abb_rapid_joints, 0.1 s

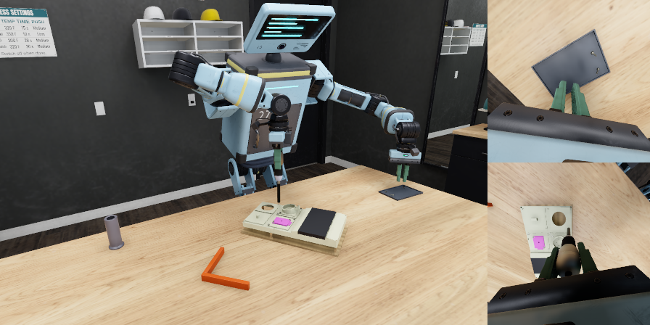R joints 134 42 -124 123 -83 67 27, 395 -190 969, 0 0 -100, -74 67 0, 34. L joints 70 59 -67 93 -108 75 -15, 486 373 815, 5 -8 -100, -72 -69 1, 12. Torso joints 462. Base. Camera 1203 -731 1294, -85 42 -31, 46 89 -5
T_ROB_R: MoveAbsJ [134.1,41.9,-123.7,123.3,-83.1,66.6,26.7], vmax, fine, tool0;
T_ROB_R: g_MoveTo 34.3;
T_ROB_L: MoveAbsJ [70.4,58.7,-66.9,92.7,-107.8,75.4,-15.1], vmax, fine, tool0;
T_ROB_L: g_MoveTo 12.2;
Set_torso [462.0];
Set_base [0.0,0.0,0.0];

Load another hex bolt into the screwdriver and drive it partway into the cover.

T_ROB_R: MoveAbsJ [134.8,41.7,-124.3,123.4,-82.8,66.1,26.7], vmax, fine, tool0;
T_ROB_R: g_MoveTo 0.0;
T_ROB_L: MoveAbsJ [70.8,57.4,-68.3,87.8,-109.6,77.6,-16.7], vmax, fine, tool0;
Set_base [0.0,-0.1,0.0];
